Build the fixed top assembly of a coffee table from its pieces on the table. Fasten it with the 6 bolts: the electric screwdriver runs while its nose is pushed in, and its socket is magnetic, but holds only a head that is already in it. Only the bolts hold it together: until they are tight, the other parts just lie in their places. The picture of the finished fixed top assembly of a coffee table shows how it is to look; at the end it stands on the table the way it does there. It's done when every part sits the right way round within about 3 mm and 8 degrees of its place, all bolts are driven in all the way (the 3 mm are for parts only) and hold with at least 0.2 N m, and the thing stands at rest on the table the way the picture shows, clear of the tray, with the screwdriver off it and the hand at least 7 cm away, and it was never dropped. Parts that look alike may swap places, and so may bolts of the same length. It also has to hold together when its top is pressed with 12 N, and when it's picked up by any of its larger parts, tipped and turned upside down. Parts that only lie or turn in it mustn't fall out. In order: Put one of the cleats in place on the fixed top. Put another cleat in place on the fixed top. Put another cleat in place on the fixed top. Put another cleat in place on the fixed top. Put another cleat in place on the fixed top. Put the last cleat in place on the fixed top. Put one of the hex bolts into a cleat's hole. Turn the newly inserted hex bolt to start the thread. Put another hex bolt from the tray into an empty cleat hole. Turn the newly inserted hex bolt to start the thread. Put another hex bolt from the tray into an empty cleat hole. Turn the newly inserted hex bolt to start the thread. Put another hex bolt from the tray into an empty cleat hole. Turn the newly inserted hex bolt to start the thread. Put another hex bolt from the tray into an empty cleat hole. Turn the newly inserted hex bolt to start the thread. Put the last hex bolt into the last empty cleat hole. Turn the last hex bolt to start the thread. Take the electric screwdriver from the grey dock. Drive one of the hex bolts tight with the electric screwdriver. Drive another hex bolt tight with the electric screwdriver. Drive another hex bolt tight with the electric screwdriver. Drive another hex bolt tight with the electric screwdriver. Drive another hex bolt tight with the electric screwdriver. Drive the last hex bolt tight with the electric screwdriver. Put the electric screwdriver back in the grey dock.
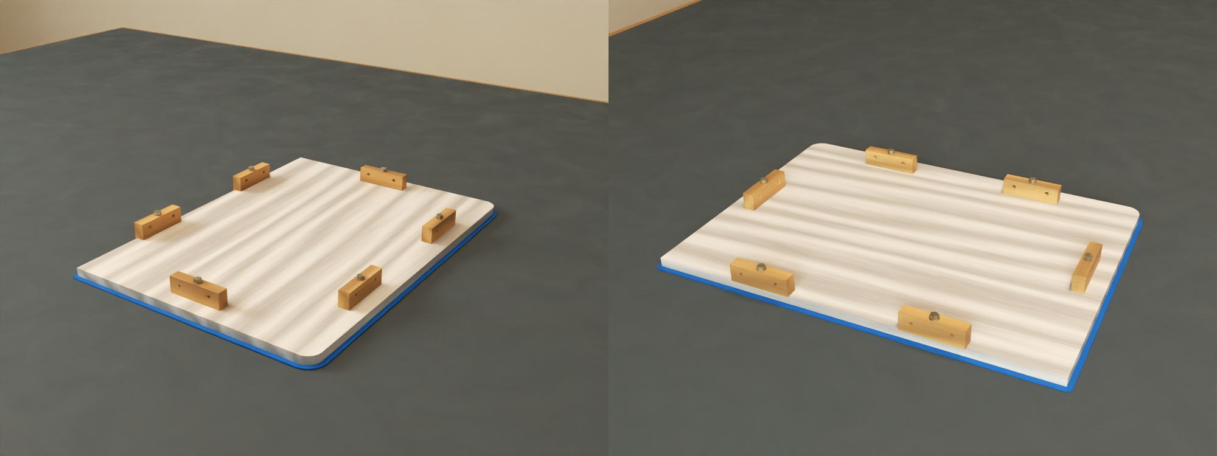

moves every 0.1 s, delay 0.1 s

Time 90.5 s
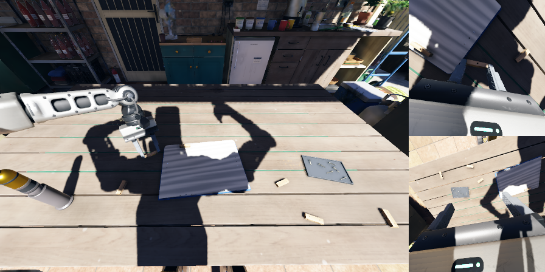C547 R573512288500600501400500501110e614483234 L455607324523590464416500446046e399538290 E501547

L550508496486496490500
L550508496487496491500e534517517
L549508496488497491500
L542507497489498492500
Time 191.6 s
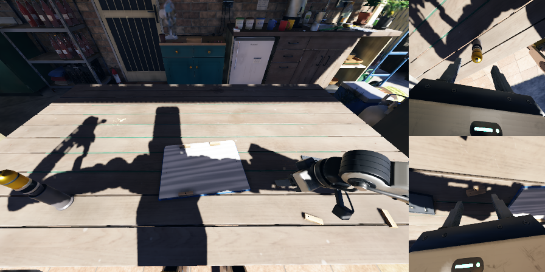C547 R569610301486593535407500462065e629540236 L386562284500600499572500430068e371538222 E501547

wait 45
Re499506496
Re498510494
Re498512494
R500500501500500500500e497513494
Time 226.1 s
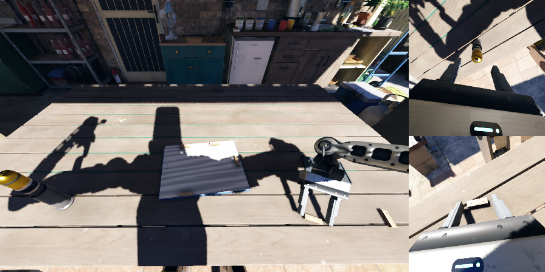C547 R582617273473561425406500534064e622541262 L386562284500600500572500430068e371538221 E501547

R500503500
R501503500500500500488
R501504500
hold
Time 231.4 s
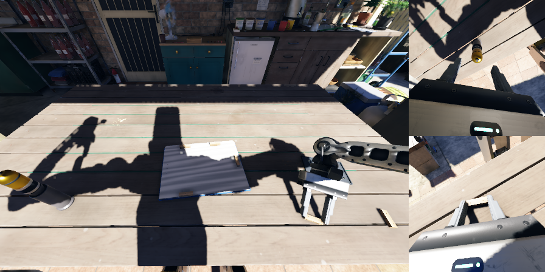C547 R582615273473561425406500534047e623540261 L385562284500600499572500430068e371538221 E501547

R488478509508498503500
R478484516514496506500
R468492524521494509500
R460497528526492510500e499494505
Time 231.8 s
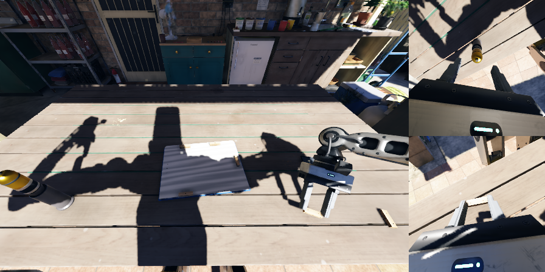C547 R573608280472573438405485527047e624537260 L386562284500600500572500430068e371538221 E501547

R457499530529491510500 Le500498498
R456500531529490509500
R456501532530490508500
R457503532530489506500
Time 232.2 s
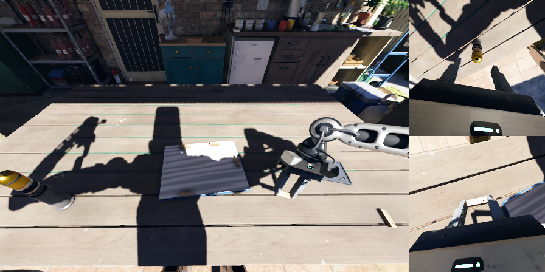C547 R556608291468588465405468505047e622535265 L386562284500600500572500430068e371538221 E501547

R457502532530489504500
R457501531530489503500
R456501530530488502500
R456502531530488501500
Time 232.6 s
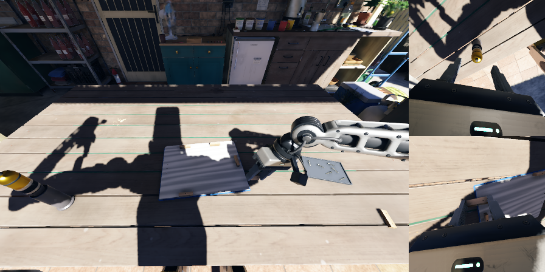C547 R537609305466594501409467473046e616537274 L386562284500600499572500430068e371538221 E501547

R457502532530488499500
R458504530529489498500
R460506528528490497500
R468509522523493497500
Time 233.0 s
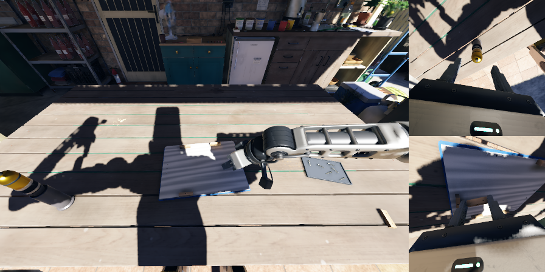C547 R516610319464585538417490445046e604544285 L386562284500600499572500430068e371538221 E501547

R479512514515496498500
R490513508507498498500
R497512504
R500509501501500500500
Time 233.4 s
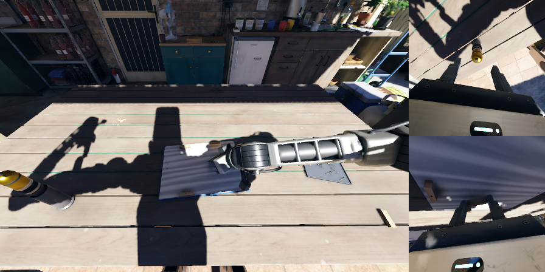C547 R510614323464580548420500440046e598550288 L386562284500600500572500430068e371538221 E501547

R500506500
R500503500
hold
hold
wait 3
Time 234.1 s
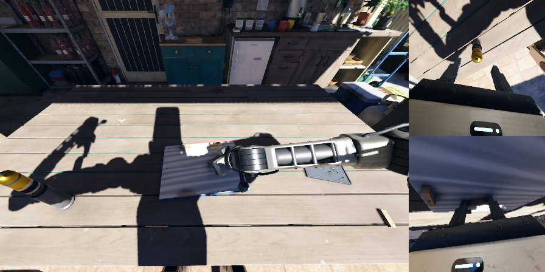C547 R510616324464579549420500440046e598551288 L386562284500600500572500430068e371538221 E501547

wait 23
R500503500499500500518
hold
hold
hold
R500501501498500498500
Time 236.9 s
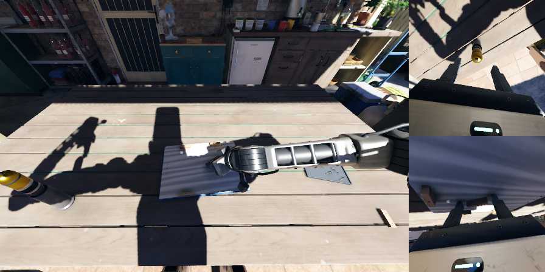C547 R510616324464580549420500440064e598551288 L386562284500600500572500430068e371538221 E501547

R499497503493500495500
R498492504489501492500
R497489505487501490500
R497490504487500491500
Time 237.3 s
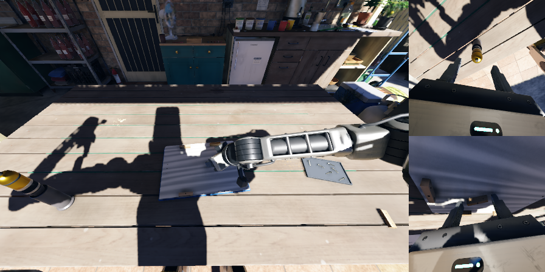C547 R509614325471587539419500441064e592544294 L386562284500600499572500430068e371538221 E501547

R498494502492500495500
hold
hold
hold
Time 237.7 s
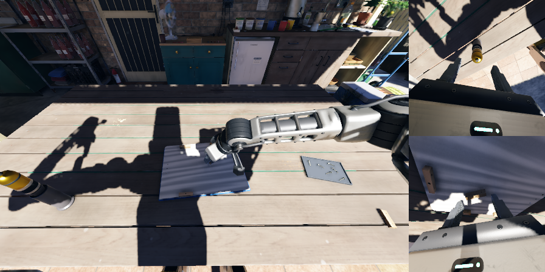C547 R509612325477592531419500441064e589541296 L386562284500600499572500430068e371538221 E501547

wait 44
R500503500
R500508500500499500500
R500510500
R500508500
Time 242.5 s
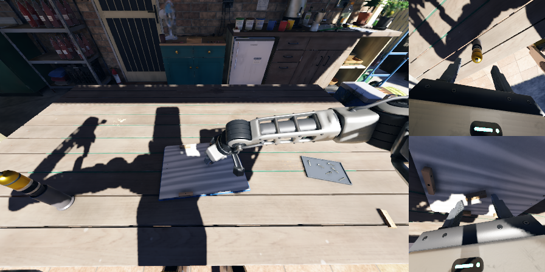C547 R509614325477593530420500440064e589543296 L386562284500600500572500430068e371538221 E501547

R500506499
R500505499500500500488
R500504500
R500503500
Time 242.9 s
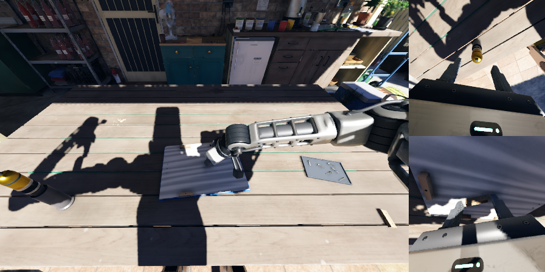C547 R509617325477593530420500440052e589544296 L386562284500600500572500430068e371538221 E501547

hold
hold
R500503500500500500494
hold
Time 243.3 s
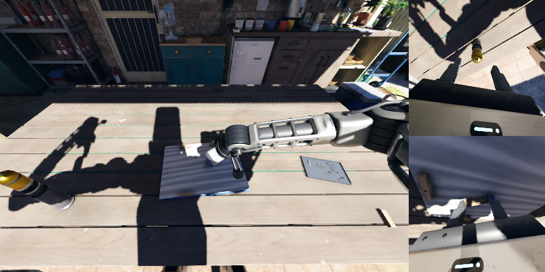C547 R509617325477592531420500440047e589544296 L386562284500600500572500430068e371538221 E501547

R500503500500500500490
hold
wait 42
R500501500
R501494498499501499500
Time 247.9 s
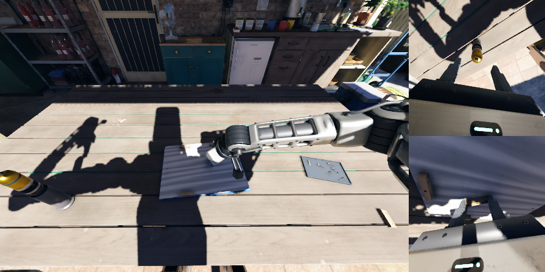C547 R509616325477592531420500440047e589544296 L386562284500600499572500430068e371538221 E501547

R502488492499504499500
R505488480500510500500
R509493469500516500500
R511497459500521500500
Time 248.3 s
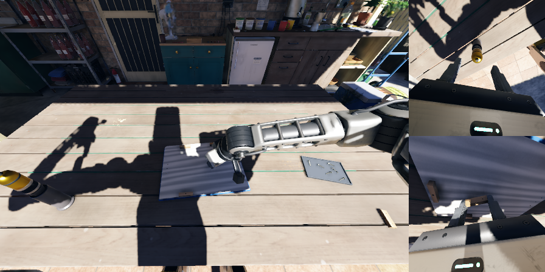C547 R511612317482593533412500452047e591544295 L386562284500600499572500430068e371538221 E501547

R512499453500523500500
R512500455500522500500
R510500463501519500500
R506502476501513500500
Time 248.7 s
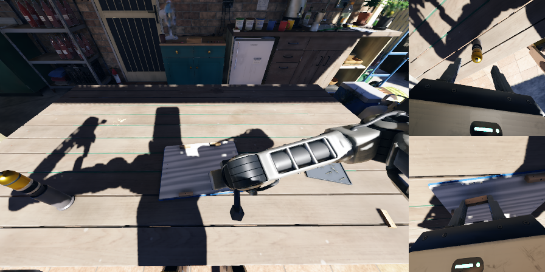C547 R516612297494592538401500485047e589551294 L386562284500600499572500430068e371538221 E501547

R503505487500507500500
R502506495
R501505499
R500503500
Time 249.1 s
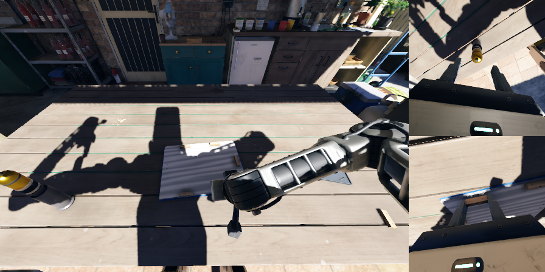C547 R517614295496592538401500489047e588553293 L386562284500600500572500430068e371538221 E501547

hold
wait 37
R500501501
R500502501
R500503501
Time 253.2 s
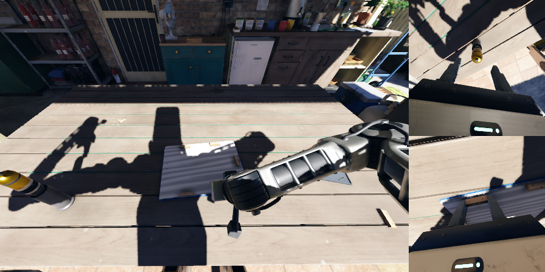C547 R517615295495592538401500488047e588554293 L386562284500600500572500430068e371538221 E501547

R499503501
R499503500
R500503499
R500503500
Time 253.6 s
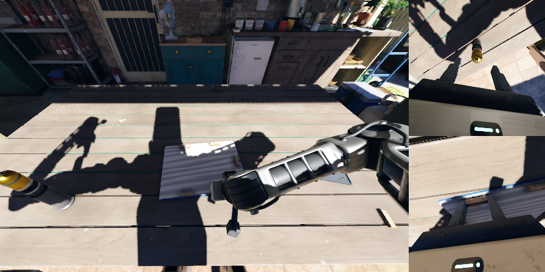C547 R517616295496592538401500488047e588554293 L386562284500600499572500430068e371538221 E501547

hold
R500501500
R500502500
hold
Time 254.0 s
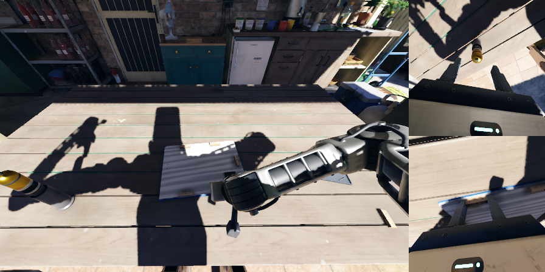C547 R517616295496592538401500488047e588555293 L386562284500600500572500430068e371538221 E501547

R500502500
R500503500
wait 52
R500503500500500500514
R500503500500500500512
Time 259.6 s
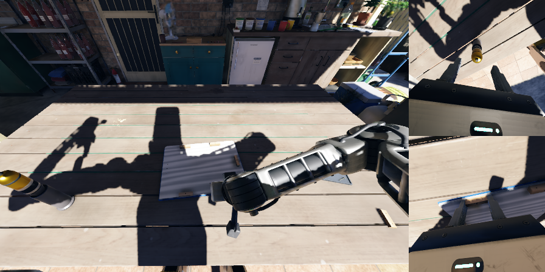C547 R517617295496592538401500488055e588555293 L386562284500600500572500430068e371538221 E501547

hold
hold
R501501501
R501496501
